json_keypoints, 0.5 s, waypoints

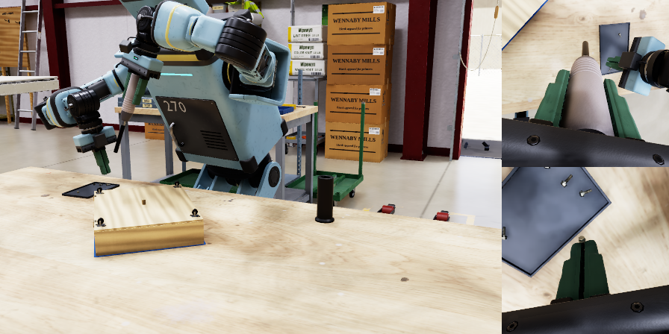R 360 -104 825, -18 14 -97, -96 21 20, 2. L 372 54 1049, 18 -29 -94, -4 -96 29, 33. Base. Camera 1254 1145 1168, -77 -60 -22, -61 79 -1
{"right": {"points": [381.2, -120.3, 942.0, 370.3, -106.0, 822.9, 349.6, -101.5, 827.3]}, "left": {"points": [349.9, 88.7, 1161.9, 370.9, 28.1, 1057.1, 372.8, 79.0, 1041.5]}, "base": [0.0, 0.0, 0.000]}

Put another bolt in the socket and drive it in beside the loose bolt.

{"right": {"points": [400.4, -108.7, 945.3, 373.1, -95.6, 828.7, 357.1, -85.5, 835.3]}, "left": {"points": [349.7, 89.0, 1162.8, 371.3, 43.8, 1053.2, 372.1, 63.5, 1047.2]}}
